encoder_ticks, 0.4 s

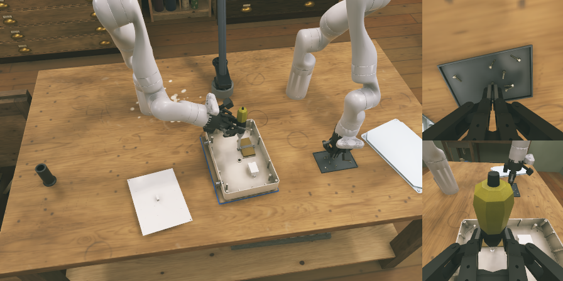R joints -1 35 -16 130 -86 48 -19, 352 -5 169, -6 84 -53, 100 8 1, 33. L joints -1 37 6 119 -7 27 22, 431 370 29, -4 1 -100, -17 -99 0, 2. Camera 1148 -214 1131, -61 8 -79, 14 99 0
2040,2447,1861,3530,1075,2592,1834,33,2033,2466,2120,3399,1967,2354,2303,2

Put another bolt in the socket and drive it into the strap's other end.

2038,2453,1862,3529,1074,2594,1840,24,2033,2466,2120,3399,1967,2354,2303,0
